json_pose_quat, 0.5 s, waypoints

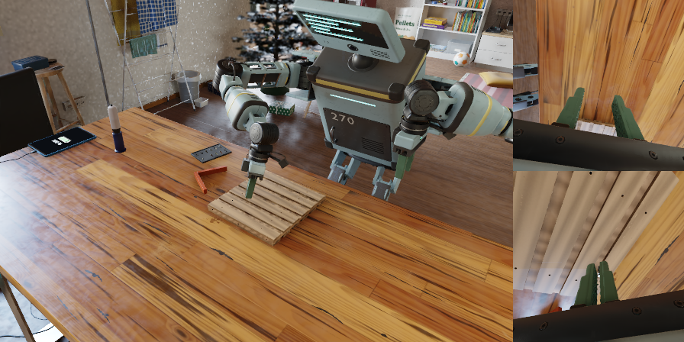R 571 -144 84, 30 -6 -95, 75 63 20, 6. L 432 279 267, -1 0 -100, 100 -4 -1, 41. Base. Camera 1392 498 818, -68 -51 -53, -60 80 1
{"right": {"position": [0.571, -0.144, 0.084], "rotation": [0.149, 0.430, 0.890, 0.040], "gripper": 0.006}, "left": {"position": [0.432, 0.279, 0.267], "rotation": [0.001, -0.721, -0.693, 0.004], "gripper": 0.041}, "base": [0.000, 0.000, 0.000]}

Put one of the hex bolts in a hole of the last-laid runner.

{"right": {"position": [0.609, -0.067, 0.086], "rotation": [0.200, 0.334, 0.917, -0.086], "gripper": 0.000}, "left": {"rotation": [0.000, -0.720, -0.694, 0.003]}}
